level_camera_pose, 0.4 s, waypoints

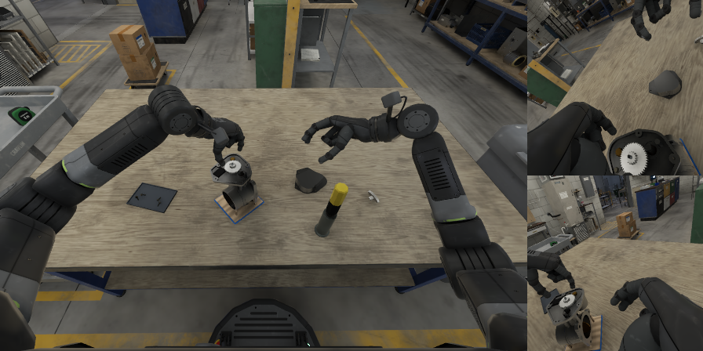R 135 389 406, -72 64 -27, -34 0 94, 66, tips 15 6 124, 24 87 125, 6 87 125, -10 40 66, -22 39 60. L -92 428 421, 2 100 0, -61 1 -79, 37, tips 15 -11 124, 15 -83 126, 6 -44 74, -10 -40 66, -22 -39 59. Base. Head 0 50. Camera 1410, 0 78 63, 100 0 0
R534597351428564473466500594066t500500500i500500500m500500500r500500500l500500500 L477607355502600500439501421037t500500500i500500500m500500500r500500500l500500500 B500500500 E500500

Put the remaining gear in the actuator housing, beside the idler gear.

R534597352428564474466500594067t500499501i499503501m500497500l500500499 L477607355502600500439501420037t500501500r500500499
